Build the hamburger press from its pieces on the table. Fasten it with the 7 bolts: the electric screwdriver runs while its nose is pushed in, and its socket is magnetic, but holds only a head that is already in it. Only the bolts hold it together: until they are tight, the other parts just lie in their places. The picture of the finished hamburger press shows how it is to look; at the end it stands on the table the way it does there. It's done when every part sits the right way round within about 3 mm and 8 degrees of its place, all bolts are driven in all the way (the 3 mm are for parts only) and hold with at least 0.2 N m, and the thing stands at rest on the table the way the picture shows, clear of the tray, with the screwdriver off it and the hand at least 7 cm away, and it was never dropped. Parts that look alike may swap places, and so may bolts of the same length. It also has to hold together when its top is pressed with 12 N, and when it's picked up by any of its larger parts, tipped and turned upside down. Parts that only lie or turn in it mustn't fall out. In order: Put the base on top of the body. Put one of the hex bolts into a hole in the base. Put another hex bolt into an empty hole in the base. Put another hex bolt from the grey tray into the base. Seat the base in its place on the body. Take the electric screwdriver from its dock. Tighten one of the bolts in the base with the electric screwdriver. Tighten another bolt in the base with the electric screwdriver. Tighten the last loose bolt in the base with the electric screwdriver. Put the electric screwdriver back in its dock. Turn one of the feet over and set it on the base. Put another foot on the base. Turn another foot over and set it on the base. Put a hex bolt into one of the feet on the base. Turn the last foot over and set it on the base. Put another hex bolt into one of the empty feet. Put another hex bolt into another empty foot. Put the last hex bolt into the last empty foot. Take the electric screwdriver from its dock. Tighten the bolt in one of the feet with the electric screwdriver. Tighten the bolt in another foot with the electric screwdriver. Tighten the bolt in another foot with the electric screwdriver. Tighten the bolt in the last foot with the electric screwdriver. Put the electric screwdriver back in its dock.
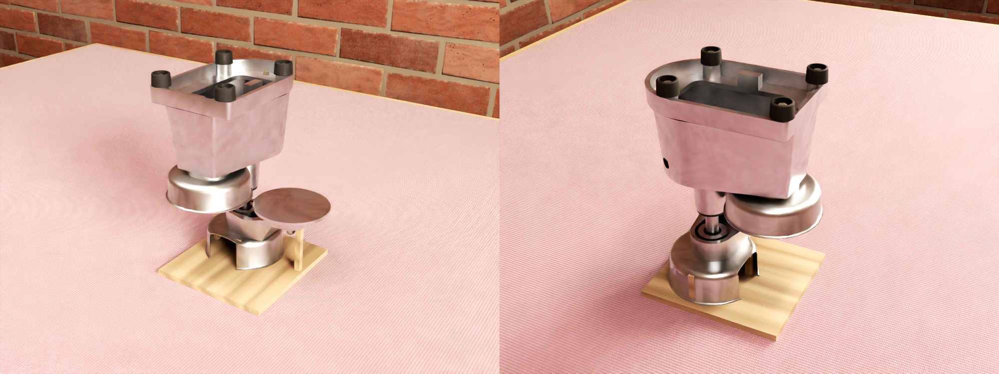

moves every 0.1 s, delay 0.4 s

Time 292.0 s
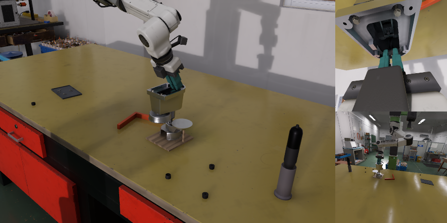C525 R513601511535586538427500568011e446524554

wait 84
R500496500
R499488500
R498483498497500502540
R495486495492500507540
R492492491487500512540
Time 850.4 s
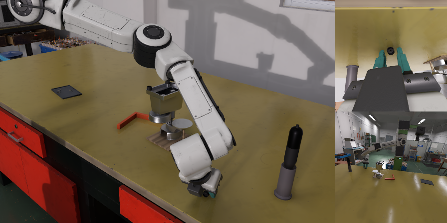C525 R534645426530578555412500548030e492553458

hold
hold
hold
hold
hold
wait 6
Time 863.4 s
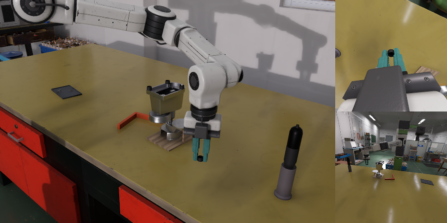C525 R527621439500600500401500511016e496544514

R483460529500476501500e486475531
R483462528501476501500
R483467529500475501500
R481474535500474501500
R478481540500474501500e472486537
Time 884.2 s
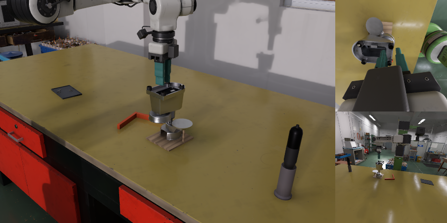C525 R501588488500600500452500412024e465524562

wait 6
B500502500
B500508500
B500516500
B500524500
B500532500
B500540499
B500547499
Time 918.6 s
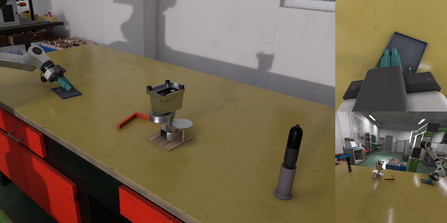C525 R387643611573564478471501404006e275587583

R532482464517522496500
R534482461518522496500
R534483460519522496500
R533483461519522496500
R532483463518522496500
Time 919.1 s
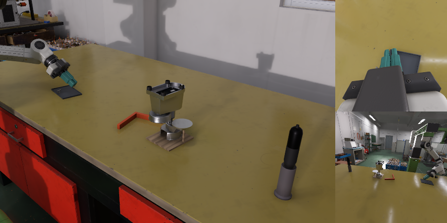C525 R398633599570566473448522418006e278584592

R533483464518522496500
R533483464519522496500
R533482462519522495500
R533482461519522495500e566506525
R533483461519522496500
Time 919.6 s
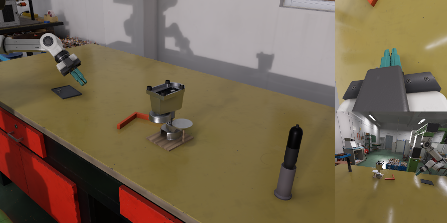C525 R416624579563571469424549457006e297586609

R533484460519522496500
R533484461519522496500
R533483462518522496500
R533483462518522495500
R533484461519523495500
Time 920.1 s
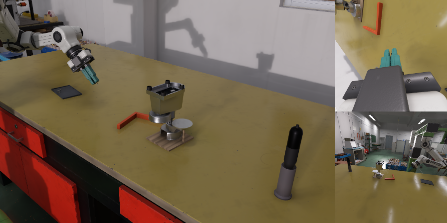C525 R433615558556577470421561509006e334587622

R533485462519522496500
R533484463518522496500
R533483463518522495500
R534482463519523495500
R534481462519523496500
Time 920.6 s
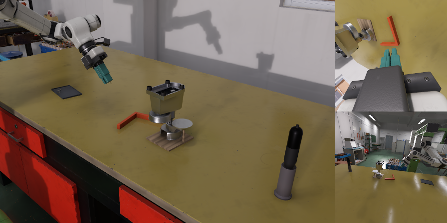C525 R451607538551582476440554559006e378575622

R534480463518522496500
R533481463518522495500
R532482463518522495500
R531484465517521496500
R529486469516519496500
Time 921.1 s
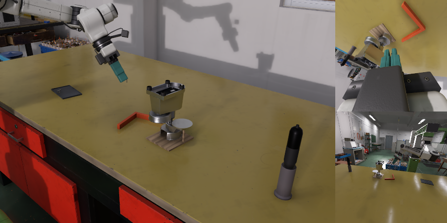C525 R468598518549586484476531592006e411554605

R521495478512514497500
R511506487507508498500
R504510495
R500505499500501499500
R499501500
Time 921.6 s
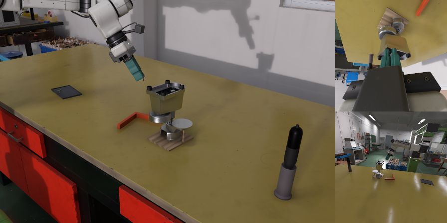C525 R484591501551586492512502599006e426540584

R500500500500500500500
hold
hold
hold
hold
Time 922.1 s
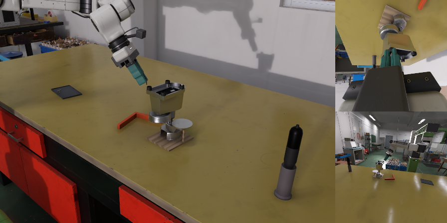C525 R485593500552585492515500599006e427541583

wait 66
R501500500
R505501500
R506503500
R504505500
R502505500
R501504500
R500503500
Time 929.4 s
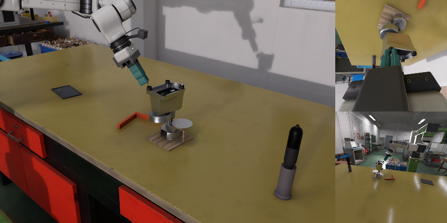C525 R486594500552585492515500599006e427541582

hold
R499501500
R499501500
R500502500
R500501500
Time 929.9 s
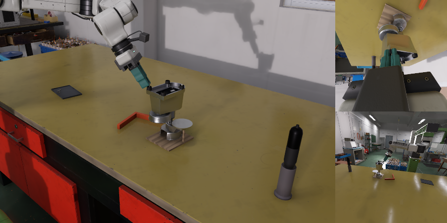C525 R487596500552585492515500599006e427542582

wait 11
R499499500
R499499500500500500514
R500499500500500500505
hold
hold
hold
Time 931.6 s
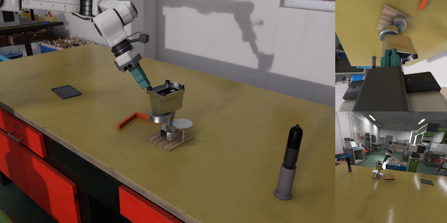C525 R486597500552585492515500599006e427543582

hold
hold
hold
hold
hold
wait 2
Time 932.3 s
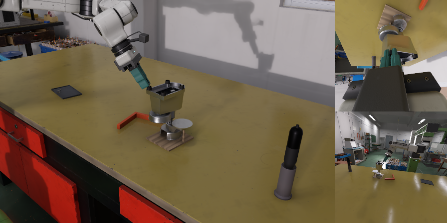C525 R487596500552585492515500599011e427543582

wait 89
R500498500
R499489500
R496482502500500502500
R484489512499498506500
R471502524498496510500
R463511531497494513500
R461513533497494514500e482509531
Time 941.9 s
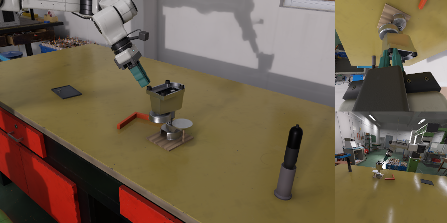C525 R486593500551586492515500599011e427540582

R461514533497495514500
R461515534497495514500
R462515534497495514500
R463514533498495514500
R463515533498494514500e474512527
